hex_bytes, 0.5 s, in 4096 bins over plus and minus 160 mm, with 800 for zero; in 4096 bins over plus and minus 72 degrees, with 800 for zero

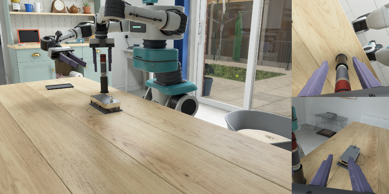R -325 186 1323, 78 35 -51, -55 0 -84, 40. L -233 229 1451, 0 100 0, 96 0 27, 64. Base. Camera 1112, 0 26 97, 100 0 0

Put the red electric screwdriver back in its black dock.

800800800800800800AF9A188026E28008008007F9800800800
